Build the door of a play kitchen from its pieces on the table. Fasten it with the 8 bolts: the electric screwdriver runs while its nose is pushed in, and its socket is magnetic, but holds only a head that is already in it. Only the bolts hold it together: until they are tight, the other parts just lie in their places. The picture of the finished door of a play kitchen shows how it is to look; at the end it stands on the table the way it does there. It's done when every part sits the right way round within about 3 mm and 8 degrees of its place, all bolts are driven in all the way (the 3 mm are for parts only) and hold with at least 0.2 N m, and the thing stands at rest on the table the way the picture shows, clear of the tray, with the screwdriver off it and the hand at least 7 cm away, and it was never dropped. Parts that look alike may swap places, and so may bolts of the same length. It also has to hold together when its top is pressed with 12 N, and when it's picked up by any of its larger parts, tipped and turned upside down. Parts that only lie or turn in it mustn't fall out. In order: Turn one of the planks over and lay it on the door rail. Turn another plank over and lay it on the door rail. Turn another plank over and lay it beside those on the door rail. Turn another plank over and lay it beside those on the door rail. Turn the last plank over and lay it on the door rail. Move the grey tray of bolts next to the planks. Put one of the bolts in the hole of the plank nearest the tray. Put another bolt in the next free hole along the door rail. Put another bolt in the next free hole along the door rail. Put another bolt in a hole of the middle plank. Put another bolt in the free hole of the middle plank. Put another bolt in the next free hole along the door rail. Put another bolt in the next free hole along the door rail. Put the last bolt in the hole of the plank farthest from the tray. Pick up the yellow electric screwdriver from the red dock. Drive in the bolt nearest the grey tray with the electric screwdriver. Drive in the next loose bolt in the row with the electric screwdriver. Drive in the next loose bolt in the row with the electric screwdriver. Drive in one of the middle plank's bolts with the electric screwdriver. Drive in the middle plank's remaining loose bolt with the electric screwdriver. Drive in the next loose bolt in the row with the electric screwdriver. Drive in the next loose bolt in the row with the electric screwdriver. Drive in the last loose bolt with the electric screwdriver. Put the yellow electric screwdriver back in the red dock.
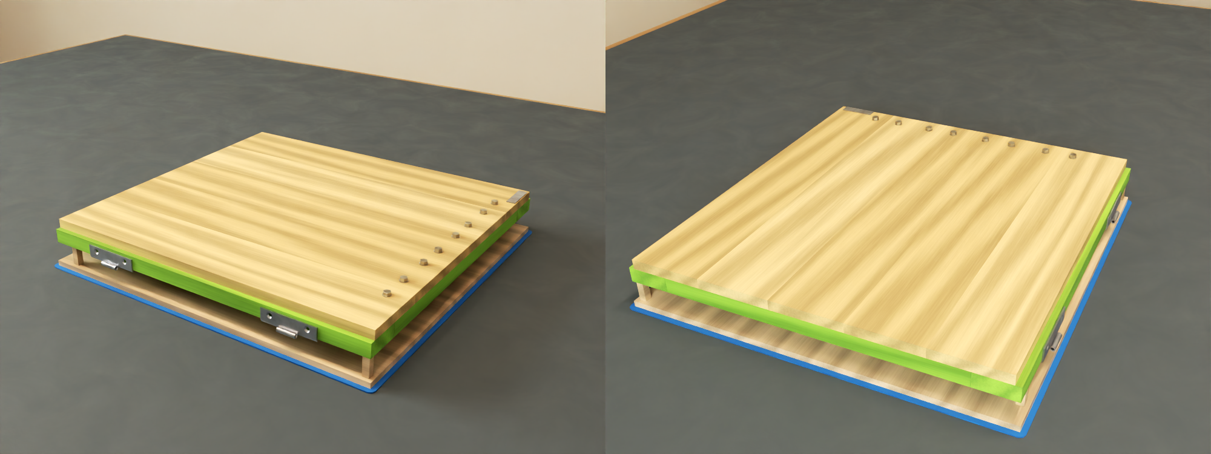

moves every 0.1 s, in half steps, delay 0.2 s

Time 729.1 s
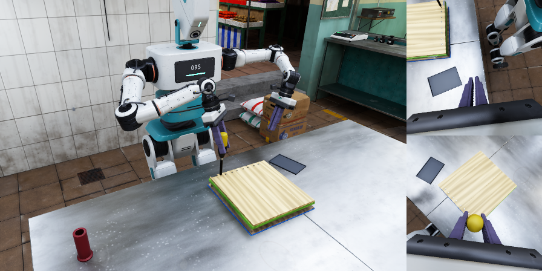C528 R526653507532594485461499408037e437612494 L588667583472594482448500585006e601593669

R500512500
hold
R497512499
R498512501
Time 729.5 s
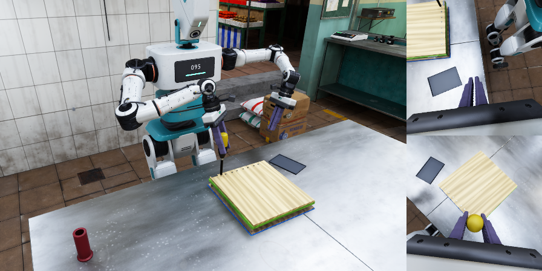C528 R526653507532594485461499408037e437611494 L588667583472594482448501585006e601593669

R498512501
hold
hold
R499510498
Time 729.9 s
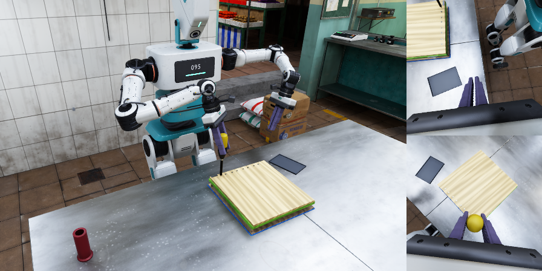C528 R526654507532594485461499408037e437612494 L588667583472594482448500585006e601593669

hold
hold
R497510499
hold
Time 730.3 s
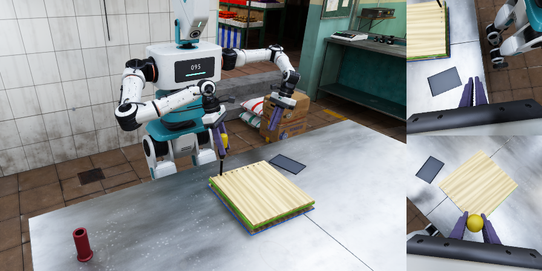C528 R526654507532594486461499408037e437612494 L588667583472594482448500585006e601593669

hold
hold
hold
hold
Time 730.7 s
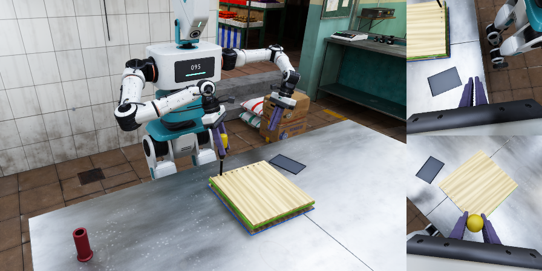C528 R526654507532594486461499408037e437612494 L588667583472594482448501585006e601593669

R499510498
hold
R498510501
hold
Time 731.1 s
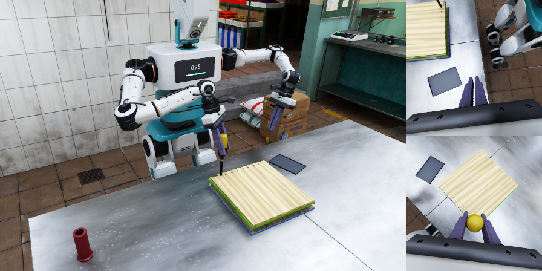C528 R526655507532594486461500408037e437612494 L588667583472594482448501585006e601593669

hold
hold
R499510498
hold
